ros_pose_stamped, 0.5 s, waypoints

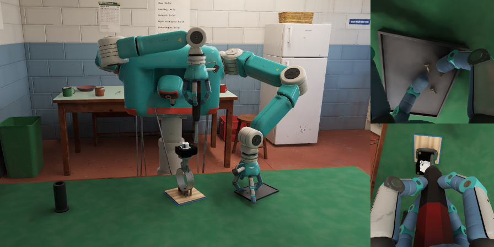R 409 69 356, 1 2 -100, 97 -25 0, 21, tips 0 -17 123, 18 0 122, 0 18 123, -16 0 123. L 409 269 8, 0 1 -100, -3 -100 -1, 19, tips 0 16 111, 96 0 109, 0 -16 111, -96 0 108. Base. Camera 1522 -62 587, -96 8 -27, 8 100 1
right_pose: {position: {x: 0.4089, y: 0.0686, z: 0.3557}, orientation: {x: -0.791, y: -0.612, z: -0.007, w: 0.005}}
right_gripper: {position: 0.0209}
right_thumb: {thumb_x: 0.0000, thumb_y: -0.0168, thumb_z: 0.1227}
right_index: {index_x: 0.0181, index_y: 0.0000, index_z: 0.1225}
right_middle: {middle_x: 0.0000, middle_y: 0.0175, middle_z: 0.1226}
right_ring: {ring_x: -0.0164, ring_y: 0.0000, ring_z: 0.1227}
left_pose: {position: {x: 0.4087, y: 0.2692, z: 0.0078}, orientation: {x: -1.000, y: 0.014, z: -0.001, w: 0.003}}
left_gripper: {position: 0.0187}
left_thumb: {thumb_x: 0.0000, thumb_y: 0.0162, thumb_z: 0.1112}
left_index: {index_x: 0.0959, index_y: 0.0000, index_z: 0.1089}
left_middle: {middle_x: 0.0000, middle_y: -0.0159, middle_z: 0.1112}
left_ring: {ring_x: -0.0962, ring_y: 0.0000, ring_z: 0.1084}
base: {forward: 0.0000, left: 0.0000, turn_left: 0.000}

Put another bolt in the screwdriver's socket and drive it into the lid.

right_pose: {position: {x: 0.4085, y: 0.0686, z: 0.3509}, orientation: {x: -0.791, y: -0.612, z: -0.007, w: 0.005}}
right_gripper: {position: 0.0062}
right_thumb: {thumb_x: -0.0010, thumb_y: 0.0042, thumb_z: 0.1107}
right_index: {index_x: -0.0119, index_y: -0.0040, index_z: 0.1025}
right_middle: {middle_x: -0.0030, middle_y: -0.0124, middle_z: 0.1026}
right_ring: {ring_x: 0.0141, ring_y: -0.0040, ring_z: 0.1018}
left_pose: {position: {x: 0.4083, y: 0.2687, z: -0.0012}, orientation: {x: -1.000, y: 0.023, z: -0.002, w: 0.003}}
left_gripper: {position: 0.0188}
left_thumb: {thumb_x: 0.0000, thumb_y: 0.0163, thumb_z: 0.1113}
left_index: {index_x: 0.0959, index_y: 0.0000, index_z: 0.1091}
left_middle: {middle_x: 0.0000, middle_y: -0.0160, middle_z: 0.1111}
left_ring: {ring_x: -0.0963, ring_y: 0.0000, ring_z: 0.1083}
base: {forward: 0.0001, left: 0.0000, turn_left: 0.000}
